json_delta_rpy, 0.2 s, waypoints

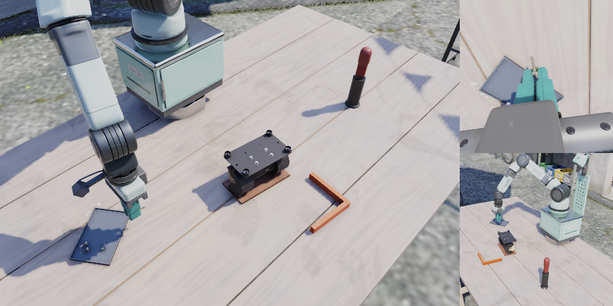R 328 -392 74, 0 -2 -100, 100 -5 0, 7. Camera 879 -612 814, -51 49 -71, 70 71 -1

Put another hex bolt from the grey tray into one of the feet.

{"arm": {"position": {"x": 20.5, "y": 32.9, "z": 18.9}, "rotation": {"roll": -4.3, "pitch": 0.4, "yaw": -7.0}, "grip": 0.00}}
